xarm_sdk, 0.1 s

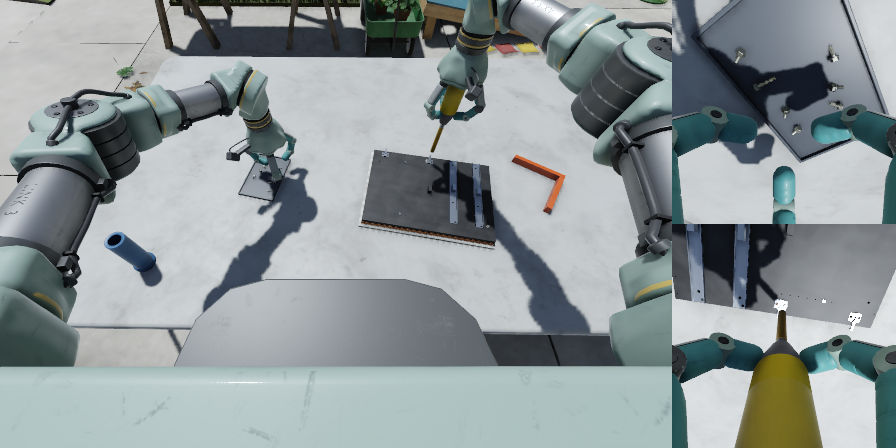R 656 -250 932, -1 1 -100, 53 85 0, 28, tips 0 -25 132, 18 10 132, -18 10 132. L 628 155 793, 7 -8 -99, 28 96 -6, 43, tips 0 30 133, 26 -15 133, -26 -15 133. Base. Head 0 59. Camera 97 -1 1376, 52 0 -86, 0 -100 0
right.set_servo_cartesian([656.5, -249.9, 932.0, 180.0, -0.6, 147.9])
right.set_gripper_position(166)
right.move_thumb(0.0, -24.8, 131.9)
right.move_index(17.7, 10.2, 131.8)
right.move_middle(-17.5, 10.3, 132.3)
left.set_servo_cartesian([628.1, 155.1, 793.0, -176.8, 4.9, 163.8])
left.set_gripper_position(260)
left.move_thumb(0.0, 30.0, 132.7)
left.move_index(25.7, -14.8, 132.7)
left.move_middle(-25.6, -14.7, 132.9)
base.move(0.0, 0.0, 0.0)
head.move(0.0, 58.5)

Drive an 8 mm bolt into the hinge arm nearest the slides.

right.set_servo_cartesian([656.8, -248.2, 922.4, 179.7, -0.2, 157.4])
right.set_gripper_position(78)
right.move_thumb(1.0, -3.8, 116.9)
right.move_index(-9.2, -6.8, 105.8)
right.move_middle(3.3, -4.3, 113.7)
left.set_servo_cartesian([628.2, 155.1, 792.9, -176.8, 4.9, 163.8])
left.set_gripper_position(261)
left.move_thumb(0.0, 30.2, 132.7)
left.move_index(25.8, -14.7, 132.6)
left.move_middle(-25.7, -14.7, 132.8)
base.move(0.0, -0.1, 0.0)
